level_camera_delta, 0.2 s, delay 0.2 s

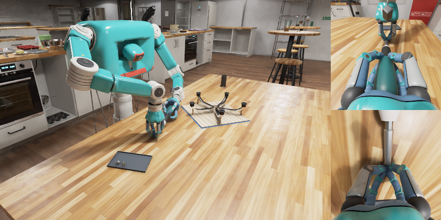R -47 499 837, -1 100 -1, 44 -1 -90, 3, tips 0 -8 121, 7 0 121, 0 9 121, -7 0 121. L 11 469 995, -31 19 -93, -72 -69 10, 24, tips 0 16 122, 15 0 122, 0 -22 122, -22 0 122. Base. Camera 512, 0 41 91, 100 0 0

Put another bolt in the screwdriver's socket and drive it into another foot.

R501500504501500500501t500497501i500500499m500501499r499500500 L500499503500500500485t499483490i477496486m495533478r532497479
